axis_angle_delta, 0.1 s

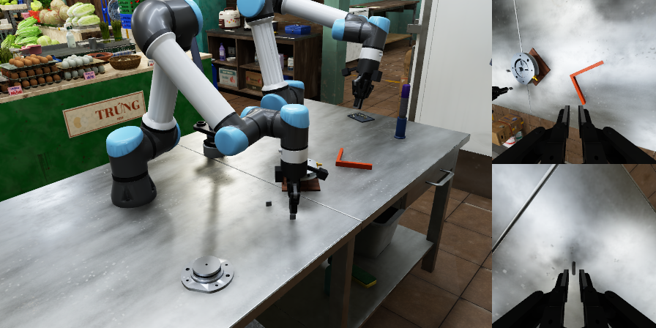R 551 -170 53, -1 0 -100, 69 -72 0, 16. L 465 314 231, 0 -34 -94, 0 94 -34, 13. Camera 1184 -959 673, -65 62 -43, 70 71 -4

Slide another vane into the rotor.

right position: 0.0 0.0 -0.3; rotation: 0.00 0.00 1.00 0.5
